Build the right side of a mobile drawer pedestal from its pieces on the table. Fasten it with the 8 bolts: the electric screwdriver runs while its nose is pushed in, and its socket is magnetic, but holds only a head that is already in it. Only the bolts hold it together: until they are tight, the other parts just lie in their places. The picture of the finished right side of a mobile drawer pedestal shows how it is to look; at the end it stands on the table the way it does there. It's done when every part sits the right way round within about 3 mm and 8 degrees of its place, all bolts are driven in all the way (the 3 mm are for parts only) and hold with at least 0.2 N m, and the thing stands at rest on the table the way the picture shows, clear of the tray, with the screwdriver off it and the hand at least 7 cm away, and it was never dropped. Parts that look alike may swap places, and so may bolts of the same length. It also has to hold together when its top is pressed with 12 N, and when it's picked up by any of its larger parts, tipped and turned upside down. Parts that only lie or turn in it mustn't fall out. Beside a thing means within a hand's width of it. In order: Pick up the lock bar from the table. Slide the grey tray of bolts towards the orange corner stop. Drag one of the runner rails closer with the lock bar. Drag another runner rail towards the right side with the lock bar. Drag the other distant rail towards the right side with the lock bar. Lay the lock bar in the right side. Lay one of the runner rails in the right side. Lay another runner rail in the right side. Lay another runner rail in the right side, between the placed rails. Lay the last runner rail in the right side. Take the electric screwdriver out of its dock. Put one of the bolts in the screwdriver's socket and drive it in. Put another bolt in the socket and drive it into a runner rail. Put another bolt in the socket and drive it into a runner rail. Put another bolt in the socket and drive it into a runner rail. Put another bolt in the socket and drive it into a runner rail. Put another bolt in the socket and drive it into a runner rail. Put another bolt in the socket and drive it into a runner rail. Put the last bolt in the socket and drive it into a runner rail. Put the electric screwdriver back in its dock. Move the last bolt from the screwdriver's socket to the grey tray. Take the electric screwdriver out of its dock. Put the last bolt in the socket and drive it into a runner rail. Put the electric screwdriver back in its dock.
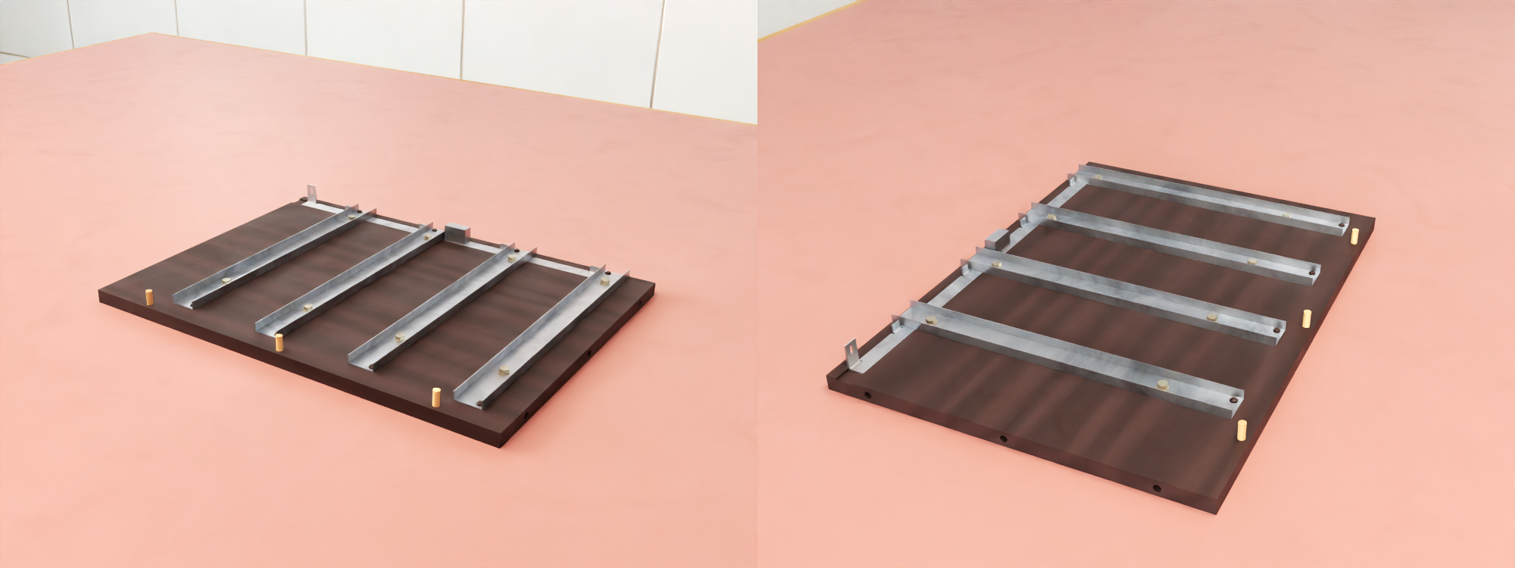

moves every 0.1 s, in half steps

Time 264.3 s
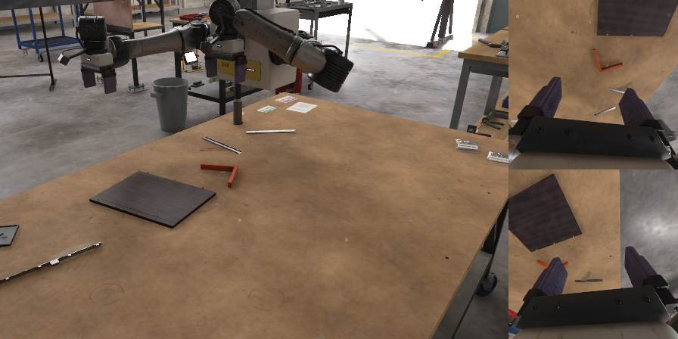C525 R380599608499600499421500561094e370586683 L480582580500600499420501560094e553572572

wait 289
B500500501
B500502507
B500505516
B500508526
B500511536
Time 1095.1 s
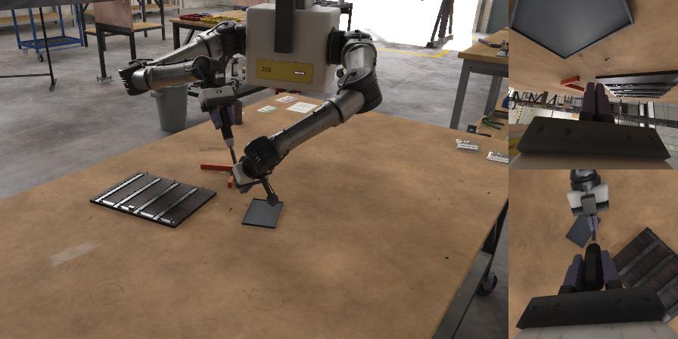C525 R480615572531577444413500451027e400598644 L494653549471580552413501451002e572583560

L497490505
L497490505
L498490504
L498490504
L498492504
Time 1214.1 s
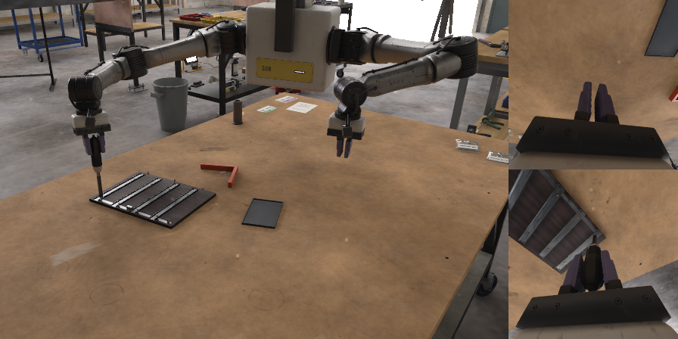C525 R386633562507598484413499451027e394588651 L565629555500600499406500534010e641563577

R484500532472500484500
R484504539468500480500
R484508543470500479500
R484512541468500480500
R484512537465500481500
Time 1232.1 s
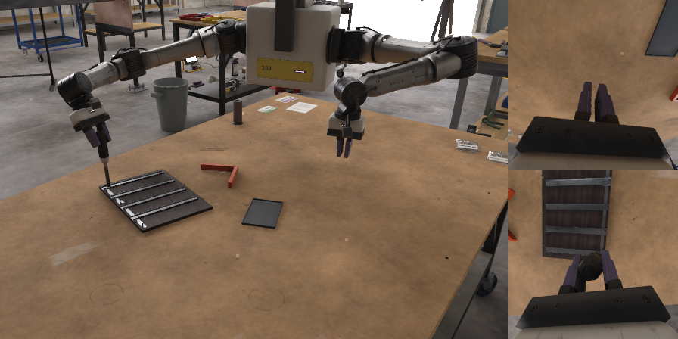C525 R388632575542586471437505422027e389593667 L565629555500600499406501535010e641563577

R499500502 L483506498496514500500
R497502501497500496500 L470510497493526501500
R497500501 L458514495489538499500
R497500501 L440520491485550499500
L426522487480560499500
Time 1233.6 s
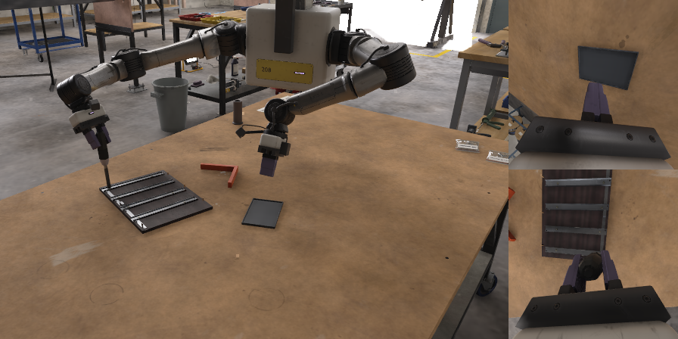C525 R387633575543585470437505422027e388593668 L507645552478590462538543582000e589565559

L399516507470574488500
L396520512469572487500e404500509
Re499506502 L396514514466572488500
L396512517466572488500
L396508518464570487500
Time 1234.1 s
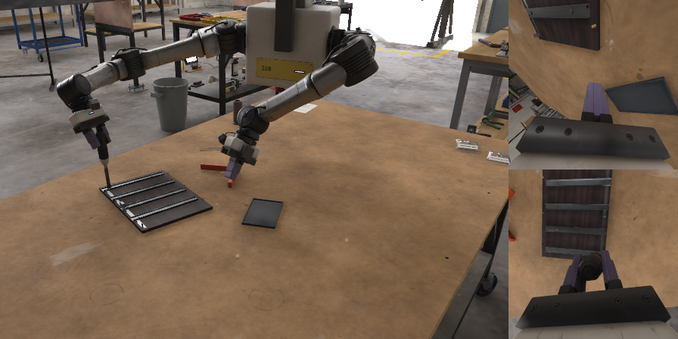C525 R387633575543585470437504422027e388593668 L479649556461582457582552525000e564564561

L397516519464568487500e420520523
L396514523461568488500e426528524
L397516526459568489500
R500498500496500498500 L397512526458566491500e432532530
L398514526456564490500e444552528
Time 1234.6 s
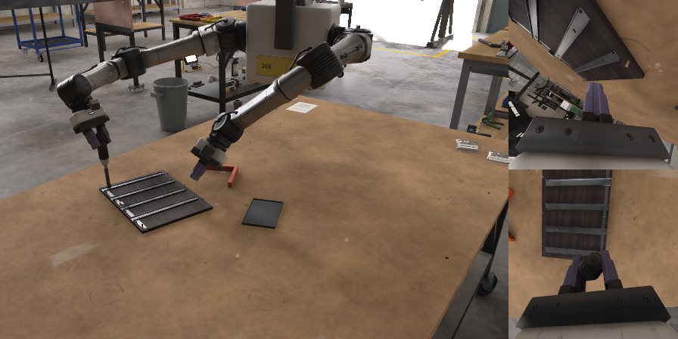C525 R387633575543585470437505422027e388593668 L453653563444572459581538457000e543570569

Re499504502 L401508530455562492500e450552529
Re501492503 L405506532457560493500e453550533
L415504528461550494500e462548528
Re503494499 L432508521467542495500e471548528
L448516515475532497500e477548524
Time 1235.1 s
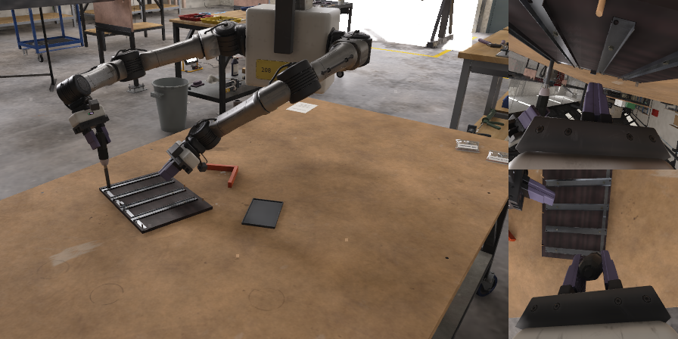C525 R387633575544585470437505422027e388594668 L430656570430563466550509414000e532583576

L456516508483522498500e480542524
L466532501492512498500e484554523
L472532493496504500500e489554523
L483534489e493550523
L486532491e495548520
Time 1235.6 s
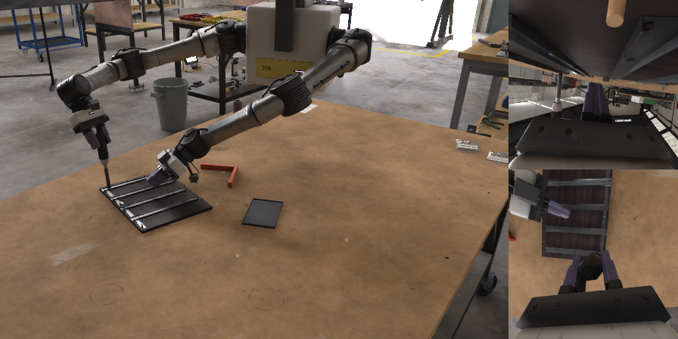C525 R387633575543585470437504422027e388593668 L422663571427561468540500408000e527595583

L493518492
hold
L501500498
hold
hold
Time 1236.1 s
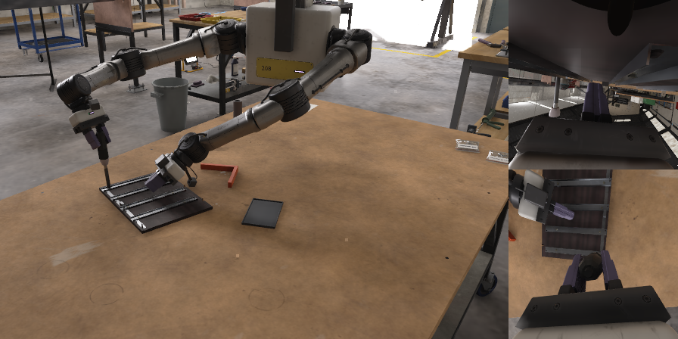C525 R387633575543585470437504422027e388593668 L421665570427561468541500409000e527598584

hold
L500502500
R501498498496500498500 L500504500
L500504500
L500504500
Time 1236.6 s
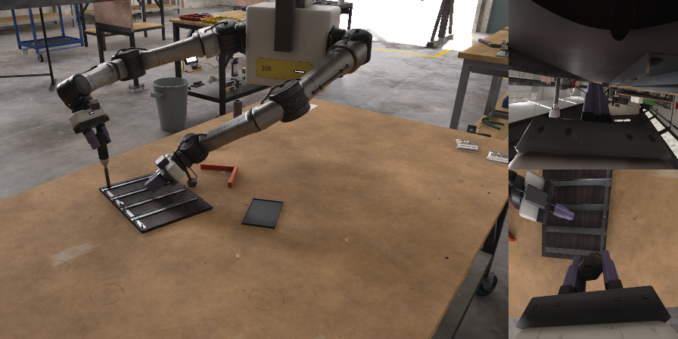C525 R387633575543585470437504422027e388593668 L421666570427561468541500409000e527599585

L500506500
L500506500
R500498500495500497500 L500506500
L500504500
L500504500
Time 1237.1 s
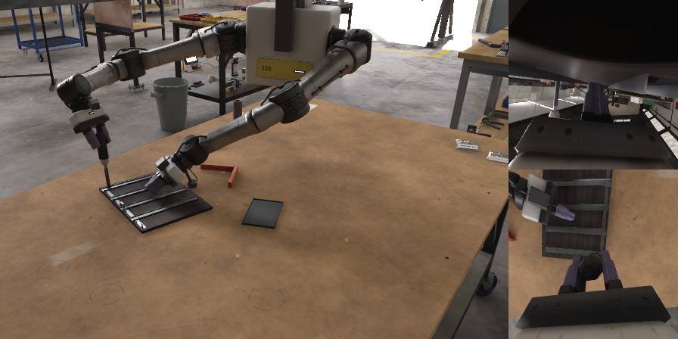C525 R387633576544585469437504422027e388593669 L421668570427561468541500409000e527600585

L500504500
L500506500
L500508500
R500498500 L502500501
hold
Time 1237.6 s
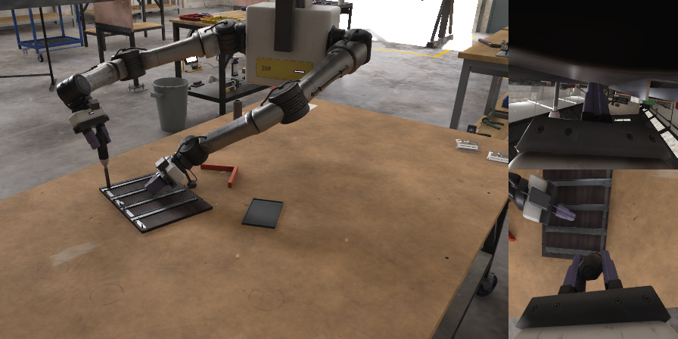C525 R387633576544585469437504422027e388593669 L421668570427561468541500409000e527600585

hold
hold
hold
hold
hold
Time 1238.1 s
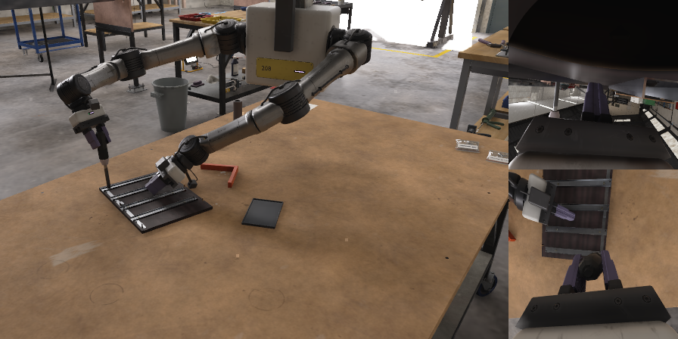C525 R387633576544585469437504422027e388593669 L421668570427561468541500409000e527600585

hold
hold
hold
hold
hold
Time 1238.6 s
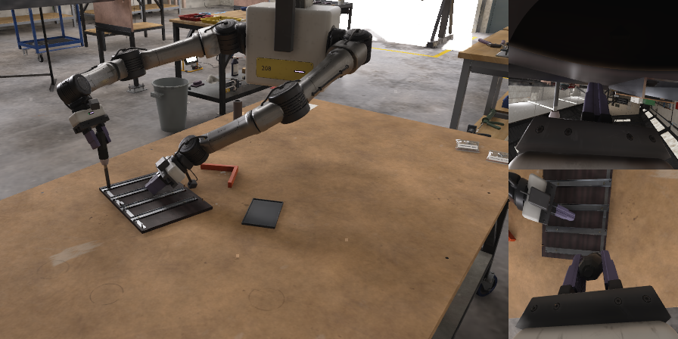C525 R387633576544585469437504422027e388593669 L421668570427561468541500409000e527600585

hold
hold
hold
hold
hold
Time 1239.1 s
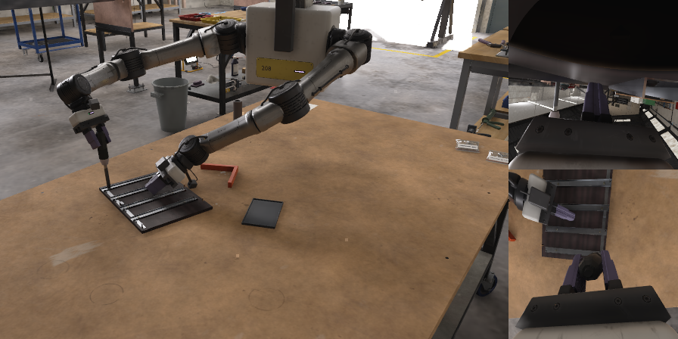C525 R387633576544584469437504422027e388593669 L421668570427561468541500409000e527600585

hold
hold
hold
hold
hold
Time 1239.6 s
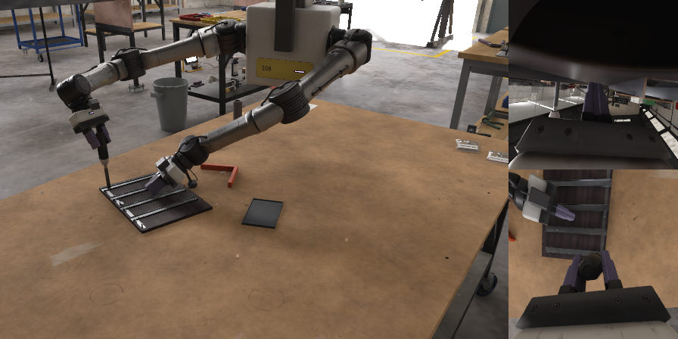C525 R387633576544584469437504422027e388593669 L421668570427561468541500409000e527600585

hold
hold
hold
hold
hold
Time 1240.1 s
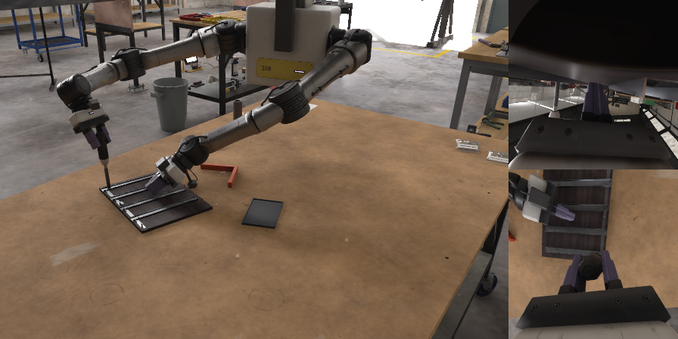C525 R387633576544584469437504422027e388593669 L421668570427561468541500409000e527600585

hold
hold
hold
hold
hold
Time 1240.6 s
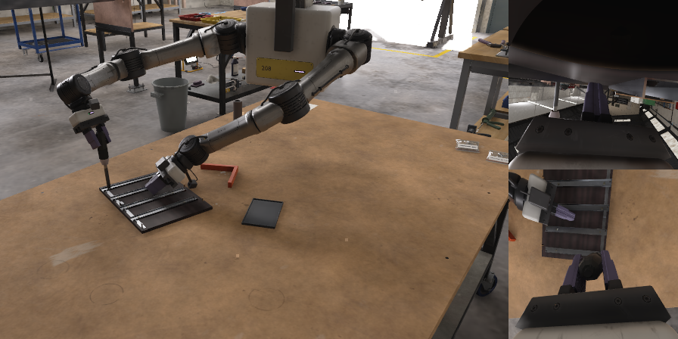C525 R387633576544584469437504422027e388593669 L421668570427561468541500409000e527600585

hold
hold
hold
hold
hold
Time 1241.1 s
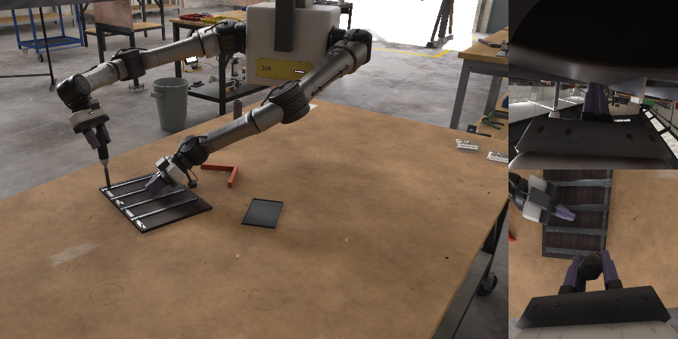C525 R387633576544584469437504422027e388593669 L421668570427561468541500409000e527600585

hold
hold
hold
L499502502
L499504502
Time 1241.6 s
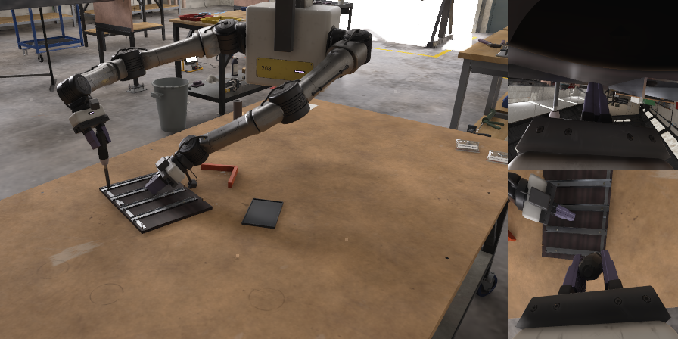C525 R387633576544584469437504422027e388593669 L421668570427561468541500409000e527600585

L500506500
L500508500
hold
hold
hold
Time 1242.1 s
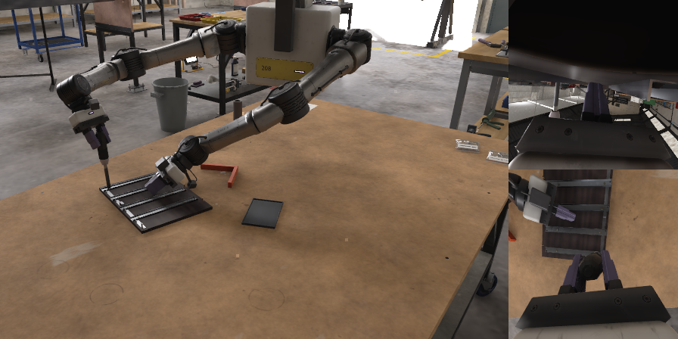C525 R387633576544584469437504422027e388593669 L420668570427560468541500409000e526600586

hold
hold
L502508501
hold
R500500500497500501500
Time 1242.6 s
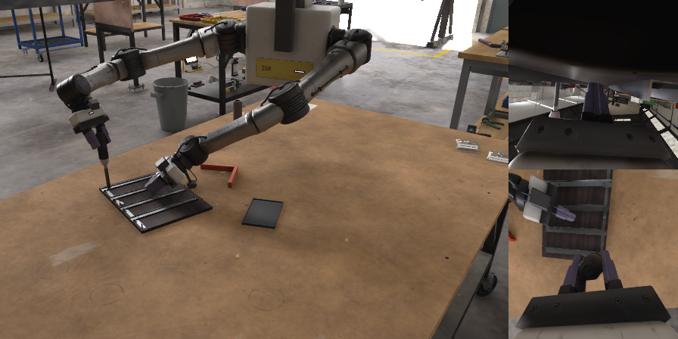C525 R387633576544584469437504422027e388593669 L420668570427560468541500409000e526600586

hold
hold
hold
hold
hold
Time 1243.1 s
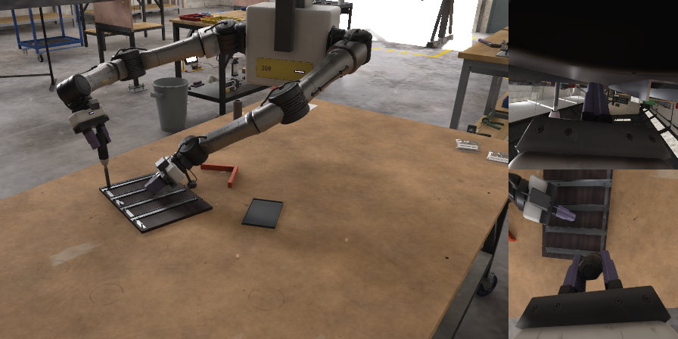C525 R387633575544584469437504422027e388593669 L420668570427560468541500409000e526600586

hold
hold
R500498500
R500496500
R500494500
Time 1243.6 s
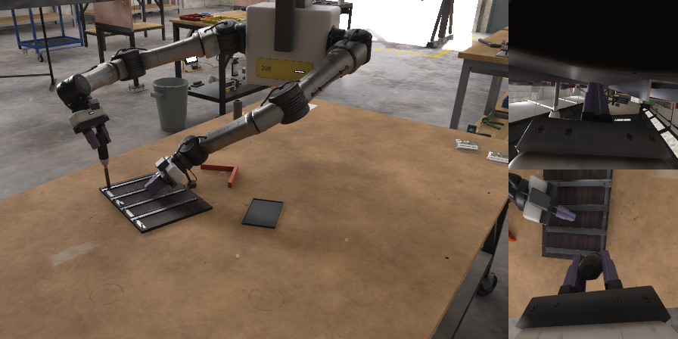C525 R387633575544585469437504422027e388593669 L420668570427560468541500409000e526600586

R500492500
R498490499
R498488499
hold
R497488501
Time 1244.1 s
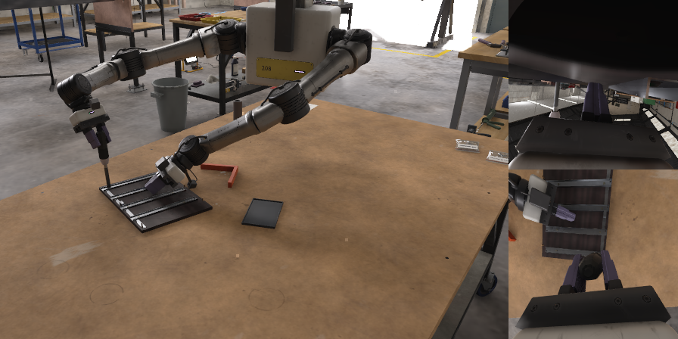C525 R387633575543585469437504422027e388593669 L421667570427560468541500409000e527600585

R496488500
hold
hold
hold
hold
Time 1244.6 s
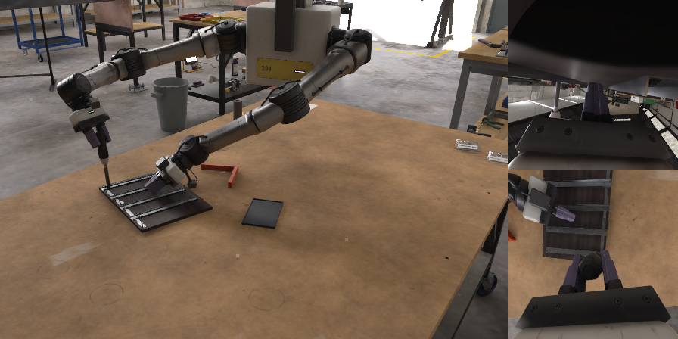C525 R387632575543585469437504422027e388593669 L421667570427560468541500409000e527600585

hold
hold
R497492501
hold
hold
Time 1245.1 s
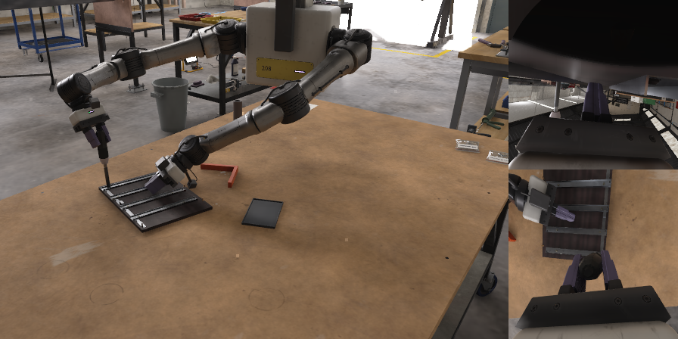C525 R387632575543585469437503422027e388593669 L421667570427560468541500409000e527600585

hold
hold
hold
hold
hold
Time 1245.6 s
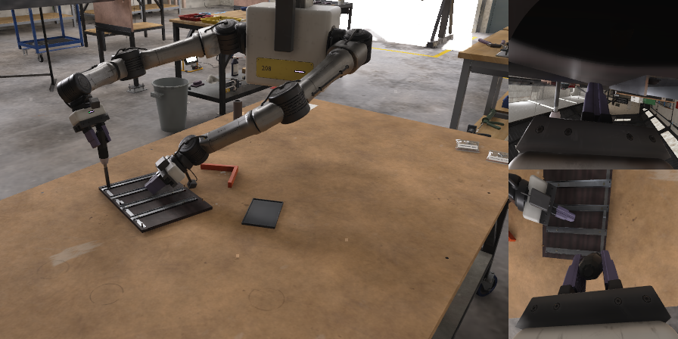C525 R387632575543585469437503422027e388593669 L421667570427560468541500409000e527600585

hold
hold
hold
hold
hold
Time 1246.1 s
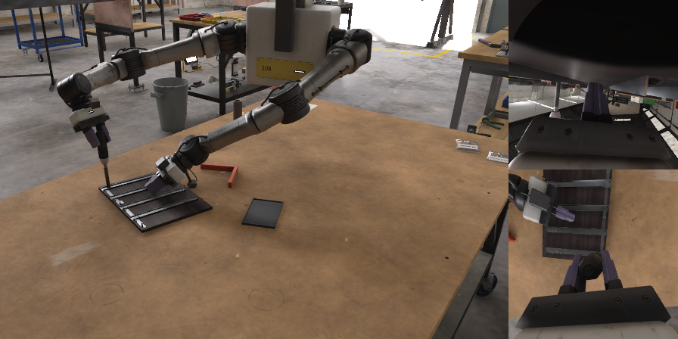C525 R387632575543584469437503422027e388593669 L421667570427560468541500409000e527600585

hold
hold
hold
hold
hold
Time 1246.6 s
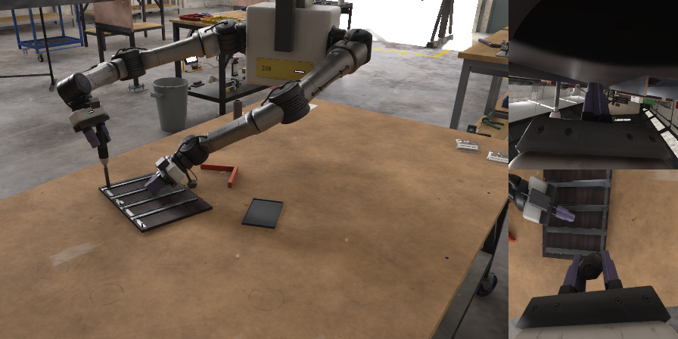C525 R387632575543585469437503422027e388593669 L421667570427560468541500409000e527600585

hold
hold
hold
hold
hold
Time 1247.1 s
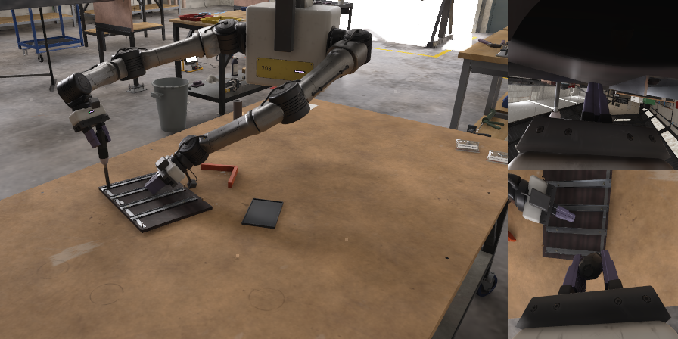C525 R387632575543585469437503422027e388593669 L421667570427560468541500409000e527600585

hold
hold
hold
hold
hold
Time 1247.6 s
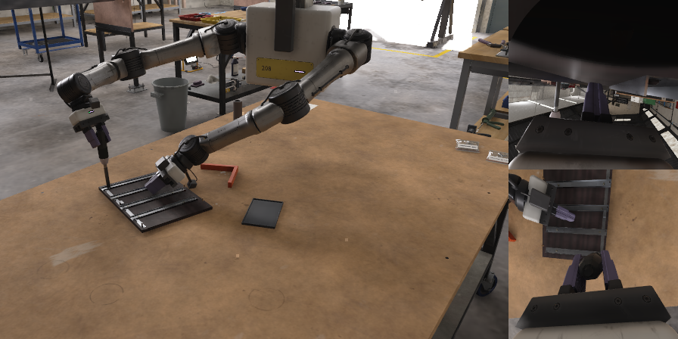C525 R387632575543585469437503422027e388593669 L421667570427560468541500409000e527600585

hold
hold
hold
hold
hold
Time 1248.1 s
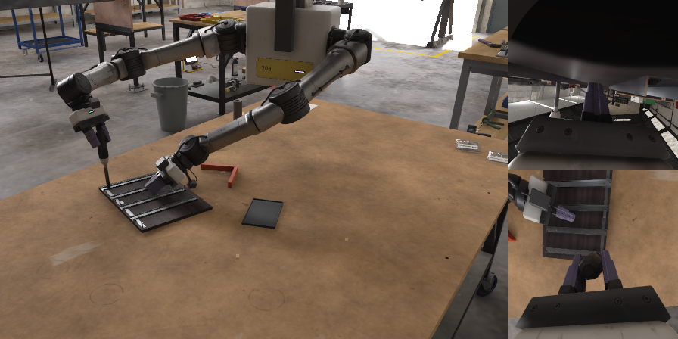C525 R387632575543585469437503422027e388593669 L421667570427560468541500409000e527600585

hold
hold
hold
hold
hold
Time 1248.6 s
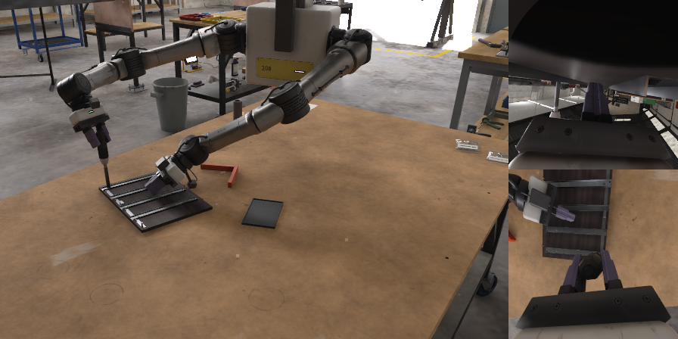C525 R387632575543585469437503422027e388593669 L421667570427560468541500409000e527600585

L502514501
L500516500
L500518500
L502520501
L504522502
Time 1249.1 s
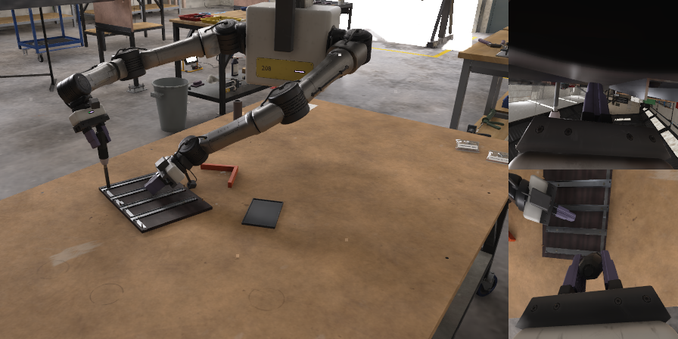C525 R387632575543585469437504422027e388593669 L420667570427560468541500409000e527601586

hold
R497490501503500499500
R497488501
L503520504502500496500
L503520504
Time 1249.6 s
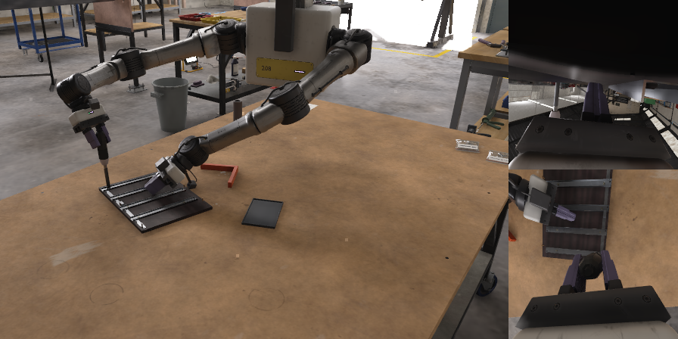C525 R387632575543585470437504422027e388593668 L420668569427560468540500409000e527601586

hold
R498490504
hold
hold
hold
